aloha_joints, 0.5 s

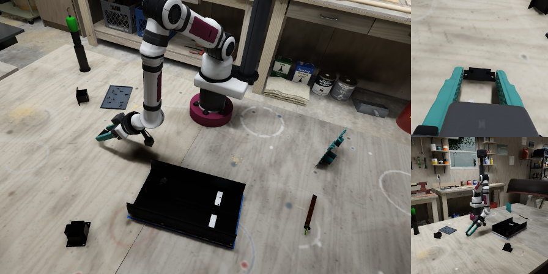R joints 16 51 124 -118 60 157, 296 -276 791, 0 -79 -61, -100 0 0, 43. Camera 760 214 1432, -67 -20 -72, -36 93 8
[0.273, 0.886, 2.159, -2.054, 1.041, 2.745, 0.54]

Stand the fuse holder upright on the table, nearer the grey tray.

[0.275, 0.899, 2.156, -2.063, 1.042, 2.755, 0.41]
